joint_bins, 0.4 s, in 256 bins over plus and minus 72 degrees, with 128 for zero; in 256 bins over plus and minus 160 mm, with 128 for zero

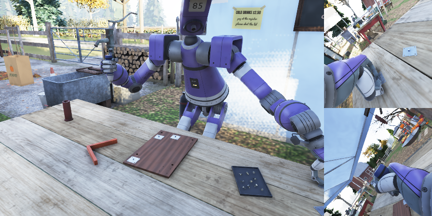R joints 34 42 16 123 112 -47 44, 458 -179 329, -1 100 9, 100 0 8, 0, tips 36 64 103, 20 35 71, 6 35 71, -9 31 66. L joints 31 49 24 80 15 -78 55, 390 672 -3, -1 0 -100, -20 -98 0, 4, tips 18 -33 106, 18 -61 108, 7 -44 74, -10 -40 66. Torso joints 354. Base. Camera 1187 572 498, -77 -54 -35, -57 82 0

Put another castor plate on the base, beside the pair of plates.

128 128 128 128 128 128 128 0 128 128 127 128 128 128 128 128 128 129 129 128 128 128 128 128 128 128 128 0 128 126 127 128 131 126 128 128 126 128 128 126 128 128 128 128
